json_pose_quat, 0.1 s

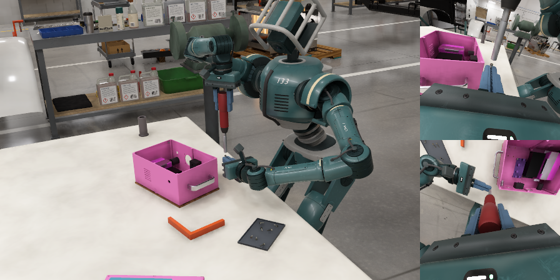R 388 78 324, -1 0 -100, 50 -87 0, 35. L 390 88 133, -9 -99 -9, -100 9 0, 2. Base. Camera 1201 1392 833, -46 -80 -38, -86 51 -5
{"right": {"position": [0.388, 0.078, 0.324], "rotation": [0.000, 0.966, 0.259, -0.003], "gripper": 0.035}, "left": {"position": [0.390, 0.088, 0.133], "rotation": [0.499, 0.498, -0.544, 0.455], "gripper": 0.002}, "base": [0.000, 0.000, 0.000]}

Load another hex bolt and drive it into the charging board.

{"right": {"position": [0.388, 0.078, 0.323], "rotation": [-0.001, 0.966, 0.259, -0.003], "gripper": 0.000}, "left": {"gripper": 0.000}}
